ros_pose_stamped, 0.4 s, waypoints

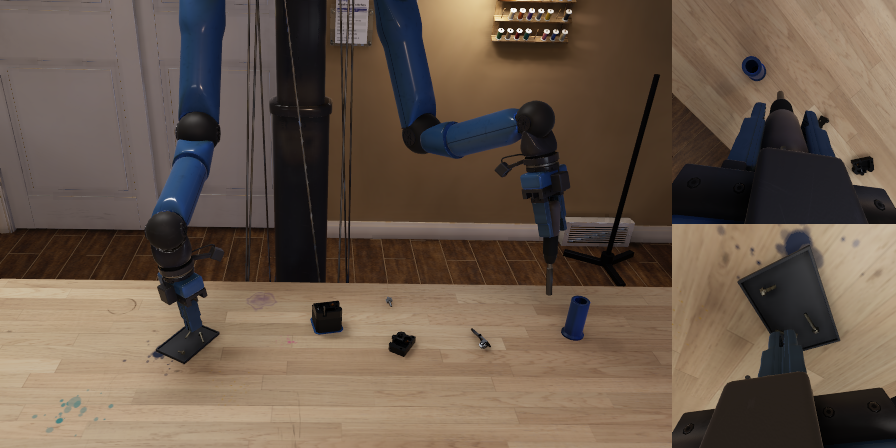R 549 -205 52, 1 15 -99, -70 -70 -11, 3. L 493 533 262, 31 24 -92, 63 -78 1, 38. Base. Camera 1616 54 877, -88 3 -48, 2 100 3
right_pose: {position: {x: 0.5492, y: -0.2046, z: 0.0522}, orientation: {x: -0.923, y: 0.377, z: 0.026, w: 0.072}}
right_gripper: {position: 0.0027}
left_pose: {position: {x: 0.4931, y: 0.5330, z: 0.2618}, orientation: {x: -0.924, y: -0.326, z: -0.187, w: 0.062}}
left_gripper: {position: 0.0376}
base: {forward: 0.0000, left: 0.0000, turn_left: 0.000}

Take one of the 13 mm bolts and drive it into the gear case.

right_pose: {position: {x: 0.5251, y: -0.1665, z: 0.0675}, orientation: {x: -0.887, y: 0.413, z: 0.098, w: 0.183}}
right_gripper: {position: 0.0003}
left_pose: {position: {x: 0.4702, y: 0.3919, z: 0.2699}, orientation: {x: -0.939, y: -0.229, z: -0.251, w: 0.046}}
left_gripper: {position: 0.0000}
